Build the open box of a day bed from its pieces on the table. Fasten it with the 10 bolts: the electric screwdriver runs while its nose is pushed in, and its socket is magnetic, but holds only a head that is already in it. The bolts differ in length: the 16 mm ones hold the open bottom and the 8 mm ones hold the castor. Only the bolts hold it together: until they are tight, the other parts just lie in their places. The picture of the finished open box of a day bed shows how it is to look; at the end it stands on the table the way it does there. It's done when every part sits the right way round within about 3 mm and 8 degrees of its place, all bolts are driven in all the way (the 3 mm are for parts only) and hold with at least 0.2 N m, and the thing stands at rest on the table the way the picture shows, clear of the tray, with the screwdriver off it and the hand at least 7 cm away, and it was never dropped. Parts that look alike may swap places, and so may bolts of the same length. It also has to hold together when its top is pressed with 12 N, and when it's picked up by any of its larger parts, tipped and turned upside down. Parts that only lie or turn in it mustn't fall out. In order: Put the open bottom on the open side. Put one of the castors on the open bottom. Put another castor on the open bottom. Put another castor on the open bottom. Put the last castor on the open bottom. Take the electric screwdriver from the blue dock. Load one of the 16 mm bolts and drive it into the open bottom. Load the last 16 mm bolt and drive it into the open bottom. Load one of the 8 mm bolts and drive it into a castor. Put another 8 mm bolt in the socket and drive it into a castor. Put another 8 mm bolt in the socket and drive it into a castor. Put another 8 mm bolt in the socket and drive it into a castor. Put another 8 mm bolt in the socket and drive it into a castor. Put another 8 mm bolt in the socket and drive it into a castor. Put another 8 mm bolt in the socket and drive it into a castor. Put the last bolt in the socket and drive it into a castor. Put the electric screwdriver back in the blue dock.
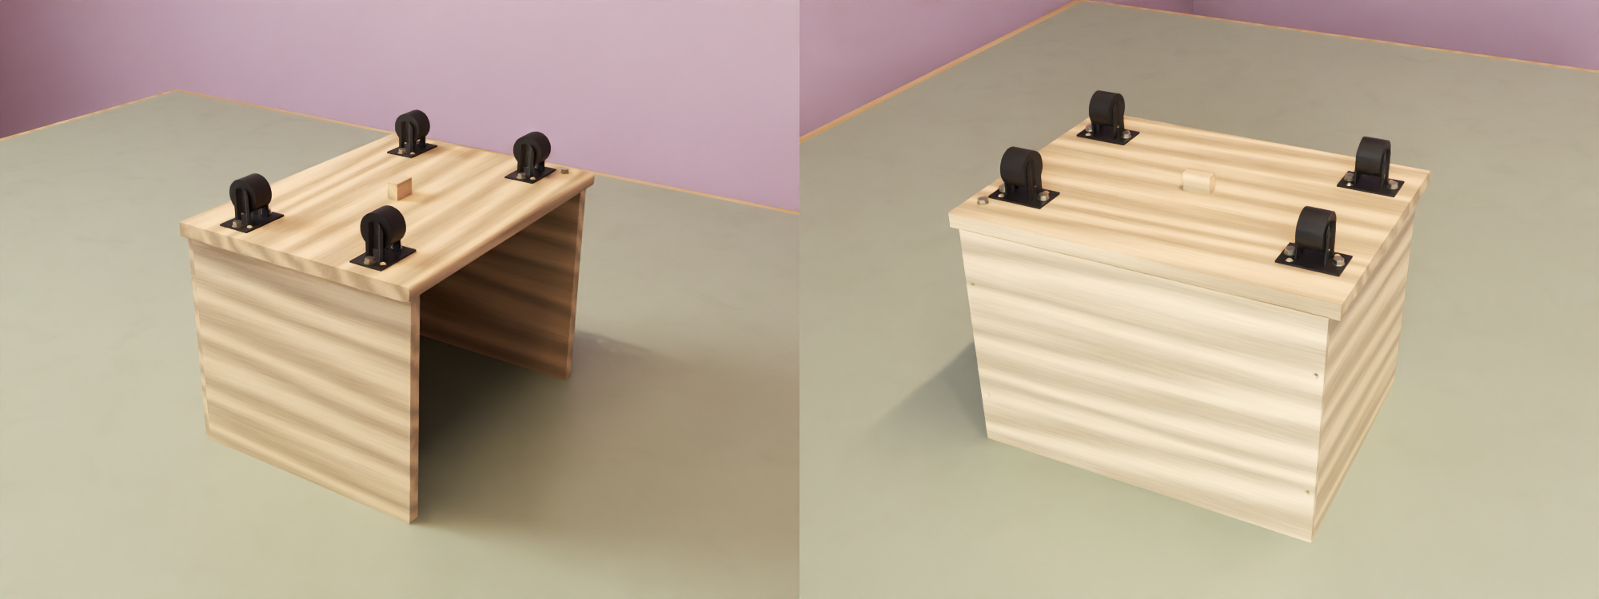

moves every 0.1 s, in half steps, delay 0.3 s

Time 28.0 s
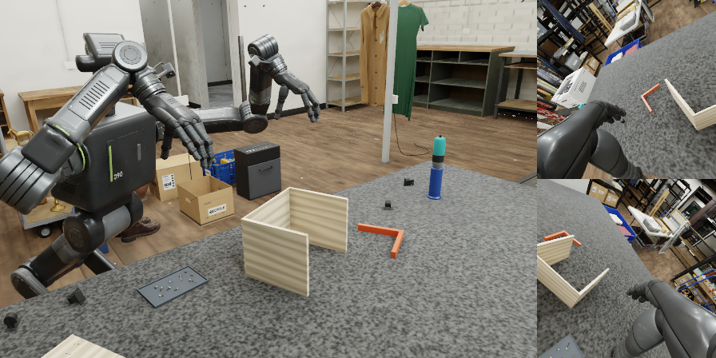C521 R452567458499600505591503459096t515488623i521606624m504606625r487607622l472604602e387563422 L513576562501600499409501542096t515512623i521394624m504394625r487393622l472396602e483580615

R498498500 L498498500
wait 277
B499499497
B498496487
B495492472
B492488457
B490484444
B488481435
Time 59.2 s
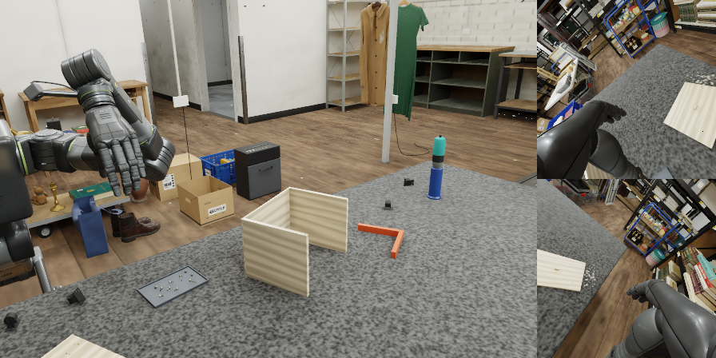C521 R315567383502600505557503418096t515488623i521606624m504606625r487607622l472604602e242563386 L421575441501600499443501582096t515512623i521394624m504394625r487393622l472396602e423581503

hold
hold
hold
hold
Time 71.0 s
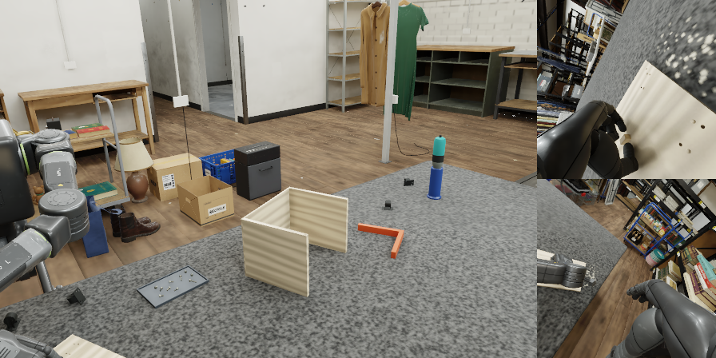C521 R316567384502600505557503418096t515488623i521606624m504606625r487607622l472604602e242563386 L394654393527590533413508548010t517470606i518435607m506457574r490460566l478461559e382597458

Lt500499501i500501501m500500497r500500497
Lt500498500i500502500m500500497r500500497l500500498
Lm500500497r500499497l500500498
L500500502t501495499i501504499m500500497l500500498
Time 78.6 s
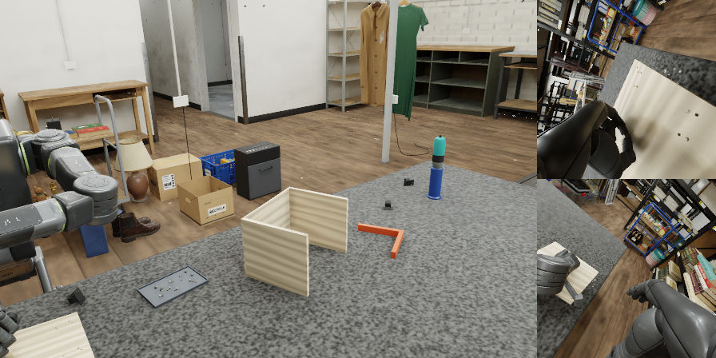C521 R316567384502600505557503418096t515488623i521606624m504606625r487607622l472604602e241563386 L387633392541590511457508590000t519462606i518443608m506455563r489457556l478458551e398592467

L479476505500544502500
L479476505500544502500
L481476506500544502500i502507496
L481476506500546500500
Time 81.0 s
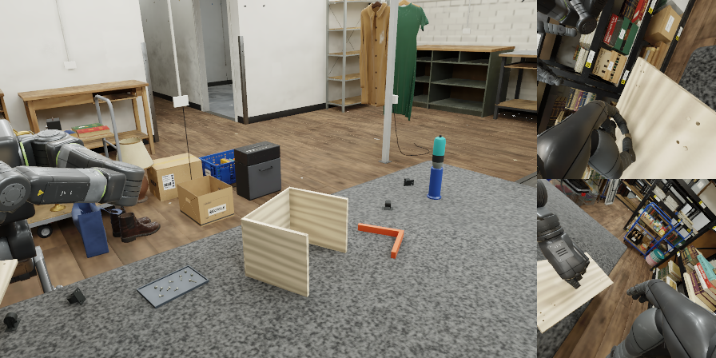C521 R316567384502600505557503418096t515488623i521606624m504606625r487607622l472604602e241563386 L367608381500590457598509520000t518462606i520443608m506455563r489457556l478458551e408587476

L482478502500544500500e461470462
L486480501500542500500
L490484502500540500500
L495488503500536500500
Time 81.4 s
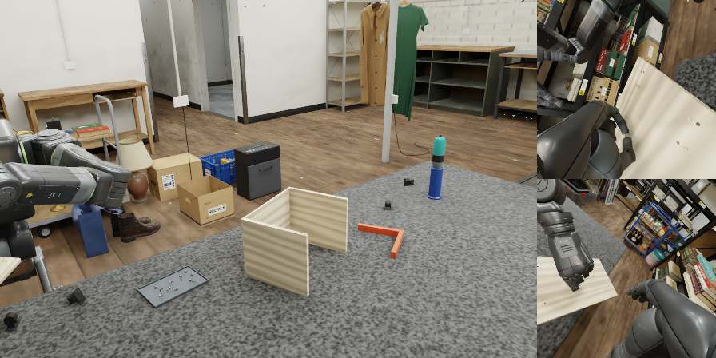C521 R316567384502600505557503418096t515488623i521606624m504606625r487607622l472604602e241563386 L361604379487590459599510491000t518462606i520443608m506455563r489457556l478458551e402584469

L499492504500532498500
L503496503500528498500
L503496503500524498500
L503496503500520500500
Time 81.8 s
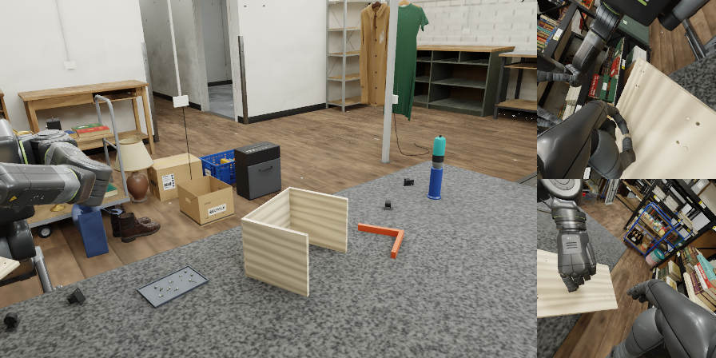C521 R316567383502600505557503418096t515488623i521606624m504606625r487607622l472604602e241563386 L356602378476590464593510464000t518462606i520443608m506455563r489457556l478458551e394579463

L501496504500516500500
L501496504500510500500e481480490
L501496504500506498500
hold
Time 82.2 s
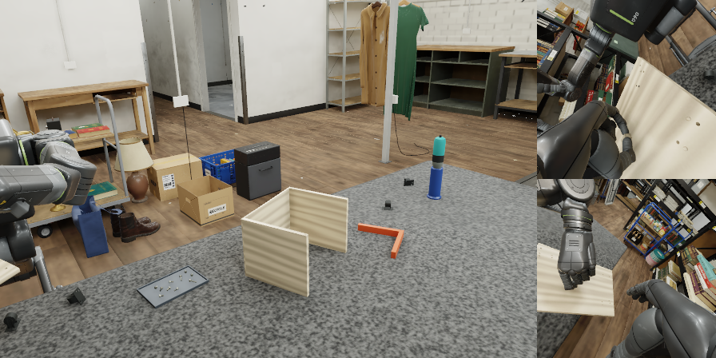C521 R316567384502600505557503418096t515488623i521606624m504606625r487607622l472604602e241563386 L355601378471590468586510449000t518462606i520443608m506455563r489457556l478458551e388576458

L501496504
hold
hold
hold
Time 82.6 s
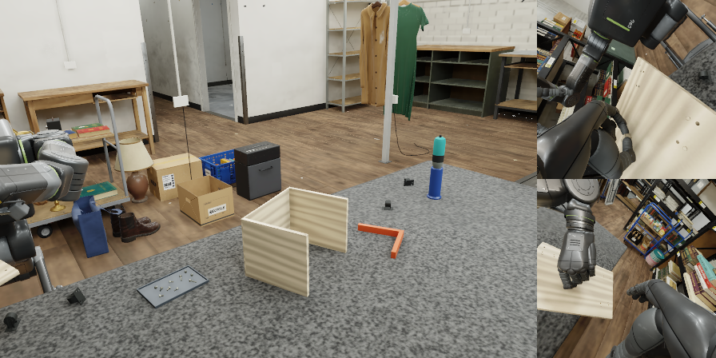C521 R316567384502600505557503418096t515488623i521606624m504606625r487607622l472604602e241563386 L355601378469590469583509445000t518462606i520443608m506455563r489457556l478458551e385573457

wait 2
B500504500
B501509500
B501516500
B501523500
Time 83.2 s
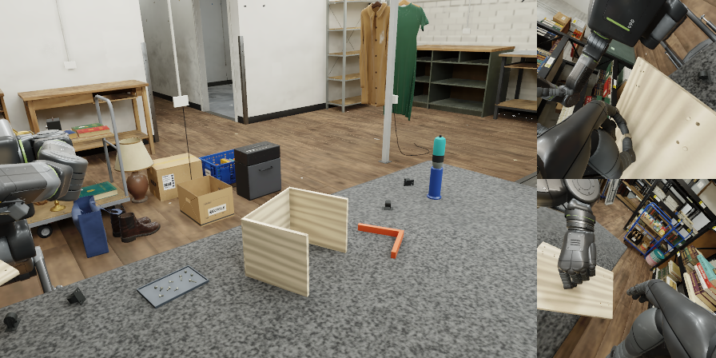C521 R316567384502600505557503418096t515488623i521606624m504606625r487607622l472604602e241563386 L355601378469590469583509445000t518462606i520443608m506455563r489457556l478458551e385573457

B501529500
B502535500
B502540500
B503547500
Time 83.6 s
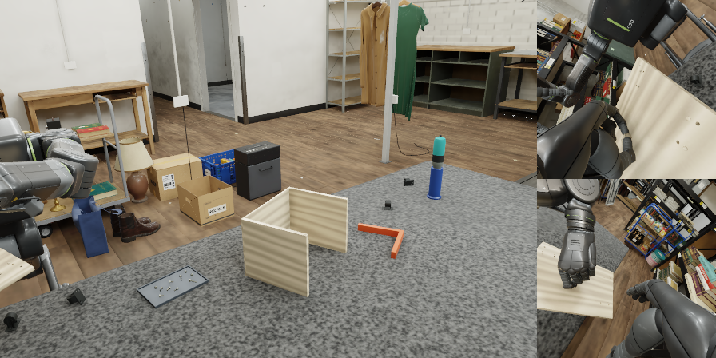C521 R322567387502600505557503418096t515488623i521606624m504606625r487607622l472604602e247563389 L361601381470590469583509445000t518462606i520443608m506455563r489457556l478458551e390573461

B503551500
B503556500
B503560501
B504564501
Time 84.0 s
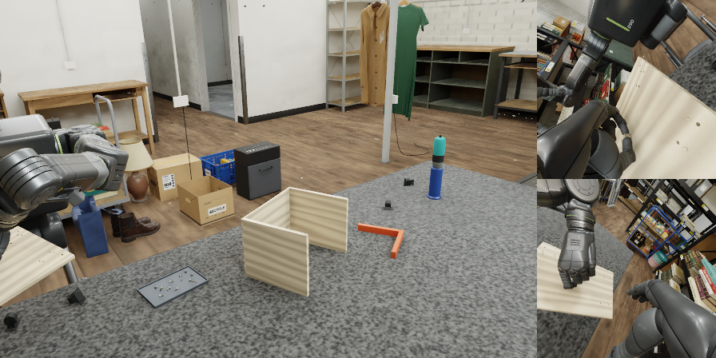C521 R337567396502600505557503418096t515488623i521606624m504606625r487607622l472604602e261563397 L376601391470590469583509445000t518462606i520443608m506455563r489457556l478458551e404573469

B504567500
B504571500
B504573500
B504576500
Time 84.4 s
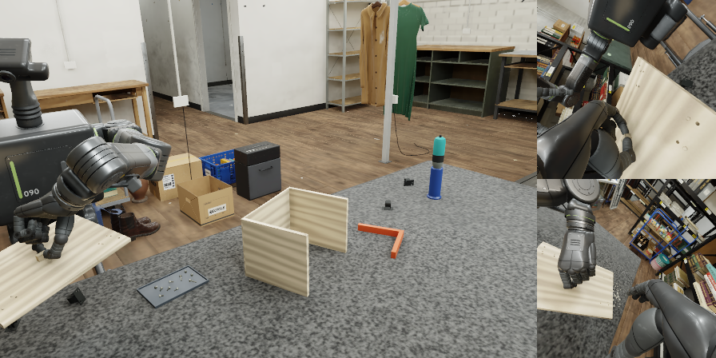C521 R359567410502600505557503418096t515488623i521606624m504606625r487607622l472604602e282563410 L398601404470590469583509445000t518462606i520443608m506455563r489457556l478458551e425573482

Lt501493496 B504576500
B504577501
B504578500
B504577500
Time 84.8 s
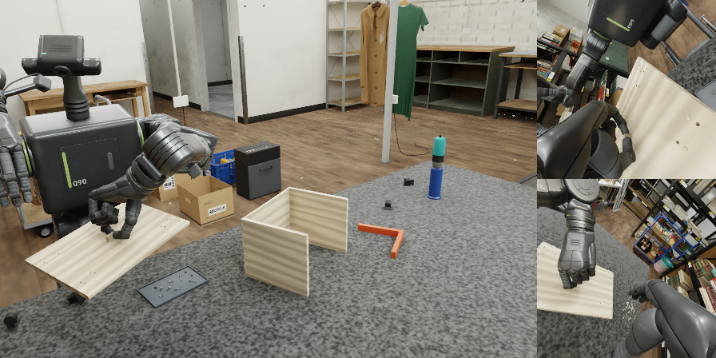C521 R385567426502600505557503418096t515488623i521606624m504606625r487607622l472604602e307563426 L424601420469590469583509445000t518462606i520443608m506455563r489457556l478458551e451573497

L501496504 B504576500
B505575501
B505572500
B504570500
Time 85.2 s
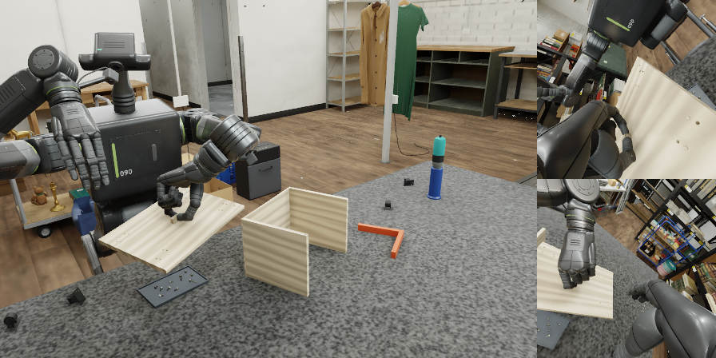C521 R412567443502600505557503418096t515488623i521606624m504606625r487607622l472604602e334563443 L452601437469590469583509445000t519462606i520443608m506455563r489457556l478458551e478573514

B503566500
B503563500
B503559500
B503554500
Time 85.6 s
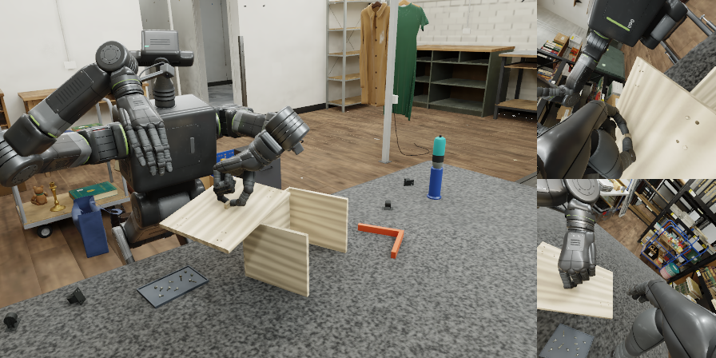C521 R438567458502600505557503418096t515488623i521606624m504606625r487607622l472604602e360563458 L477601452469590469583509445000t519462606i520443608m506455563r489457556l478458551e504573530

B503550501
B503544501
Li500507496 B502538500
B502532500
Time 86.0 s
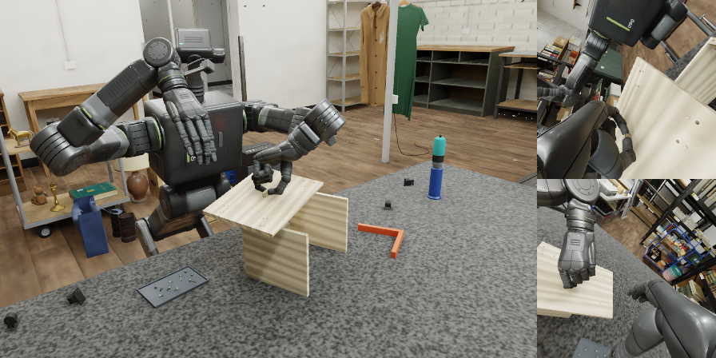C521 R458567471502600504557503418096t515488623i521606624m504606625r487607622l472604602e381563471 L498601465469590469583509445000t519462606i520443608m506455563r489457556l478458551e525573543

B501527500
Lt501492495 B501520500
B501514500
B501507500
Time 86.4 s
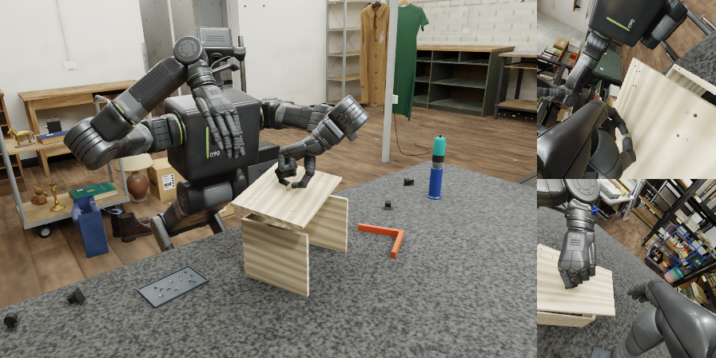C521 R472567479502600504557503418096t515488623i521606624m504606625r487607622l472604602e396563480 L511601473469590469583509445000t519462606i519443608m506455563r489457556l478458551e539573552

hold
hold
hold
hold
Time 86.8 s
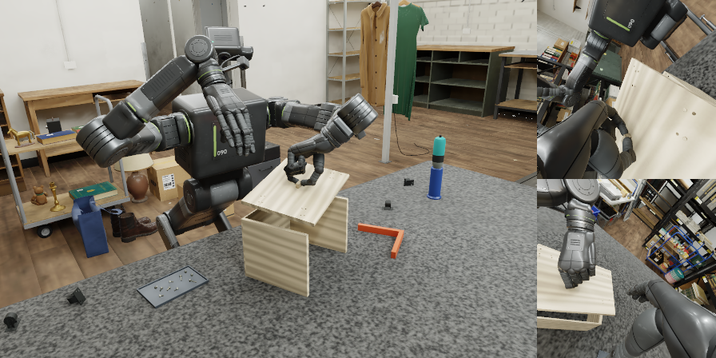C521 R476567481502600504557503418096t515488623i521606624m504606625r487607622l472604602e401563483 L515601476469590469583509445000t519462606i519443608m506455563r489457556l478458551e544573555

hold
hold
hold
hold
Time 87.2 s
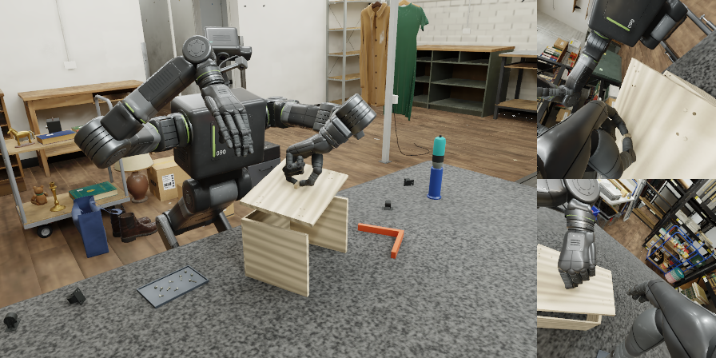C521 R475567481502600505557503418096t515488623i521606624m504606625r487607622l472604602e401563483 L515601475470590469583509445000t519462606i519443608m506455563r489457556l478458551e544573555

Lt500492495
hold
hold
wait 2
L499498504
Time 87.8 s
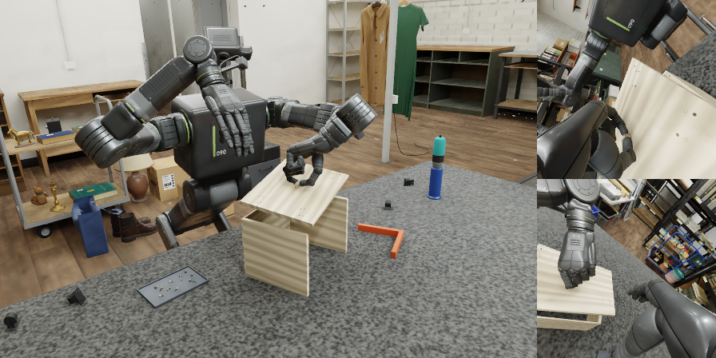C521 R475567481502600505557503418096t515488623i521606624m504606625r487607622l472604602e401563483 L515601475470590469583509445000t519462606i519443608m506455563r489457556l478458551e544573555

L498506509
L496516511
L496524511
L498528509
L499524506
L499518506
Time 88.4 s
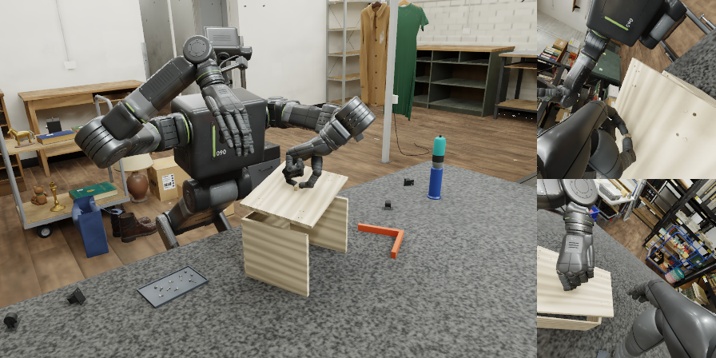C521 R475567481502600505557503418096t515488623i521606624m504606625r487607622l472604602e401563483 L514603476470590469583509445000t519462606i519443608m506455563r489457556l478458551e546575556

L499508504
hold
L500496502
L500496502500502500500
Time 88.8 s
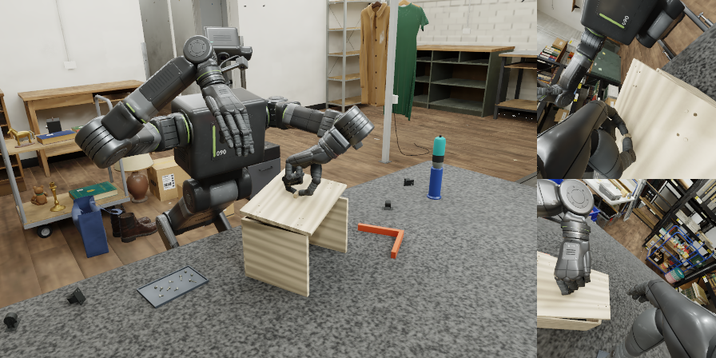C521 R475567481502600505557503418096t515488623i521606624m504606625r487607622l472604602e401563483 L514608477470590469583509445000t519462606i519443608m506455563r489457556l478458551e548579557

hold
hold
hold
hold
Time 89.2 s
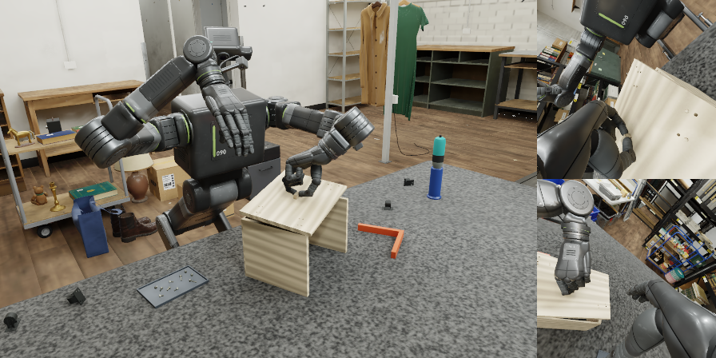C521 R475567481502600505557503418096t515488623i521606624m504606625r487607622l472604602e401563483 L514609476469590469583509445000t519462606i519443608m506455563r489457556l478458551e547579556

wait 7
Lt499492495
hold
hold
hold
hold
hold
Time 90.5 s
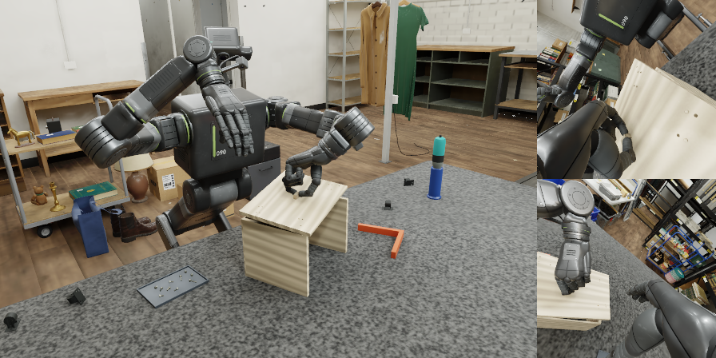C521 R475567481502600505557503418096t515488623i521606624m504606625r487607622l472604602e401563483 L514609476469590469583509444000t518462606i518443608m506455563r489457556l478458551e547579556

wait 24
Lt499493495
hold
hold
hold
hold
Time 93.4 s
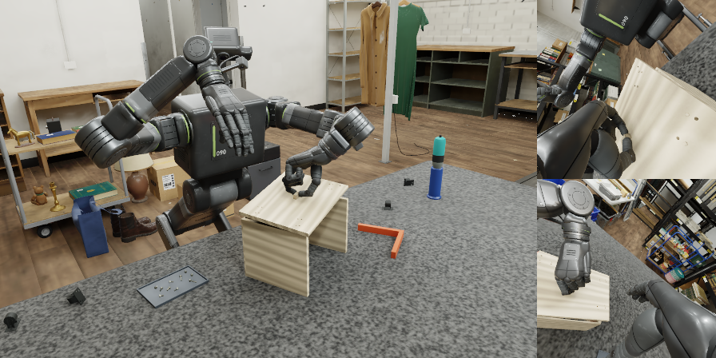C521 R475567481502600505557503418096t515488623i521606624m504606625r487607622l472604602e401563483 L514609476469590470583509444000t518462606i518443608m506455563r489457556l478458551e547579556

hold
hold
hold
hold
